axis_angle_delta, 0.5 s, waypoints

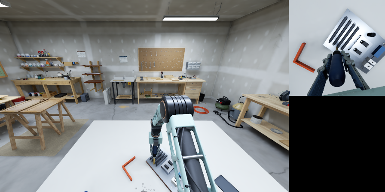R 551 55 156, 1 0 -100, 0 -100 0, 29. Base. Camera 12 135 851, 93 0 -37, 0 -100 0

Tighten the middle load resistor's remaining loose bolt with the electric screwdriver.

position: 0.0 0.0 -0.5; rotation: -0.10 -0.95 -0.31 0.2; gripper: 1.5
base: 0.0 0.0 0.0
